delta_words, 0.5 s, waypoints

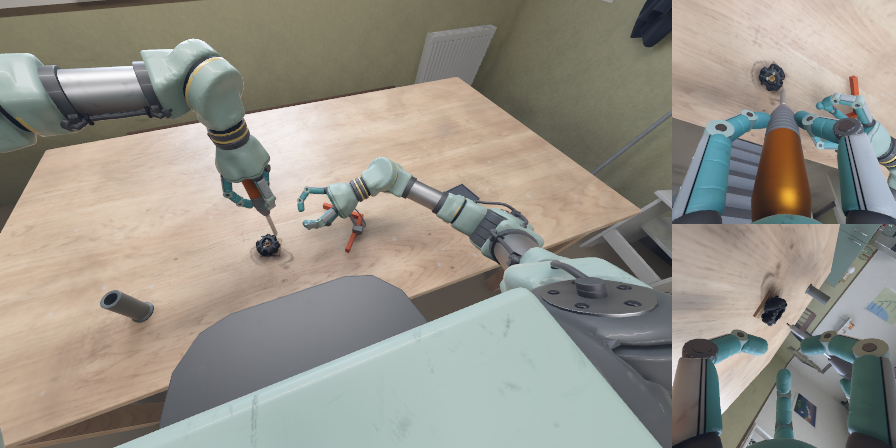R -85 506 368, -88 38 -30, -36 -93 -12, 40, tips 0 -28 133, 24 14 133, -24 14 133. L -163 391 340, 5 100 0, 25 -1 97, 29, tips 0 21 146, 19 -15 145, -20 -10 145. Base. Camera 1356, 0 82 57, 100 0 0

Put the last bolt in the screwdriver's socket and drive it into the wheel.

R right 72 up 6 near 5 tipaway 9 tipright 25t500500500i500500500m500500500 L left 11 down 31 near 9 tipleft 3 close 15t499476487i472522478m528513483 B500500500
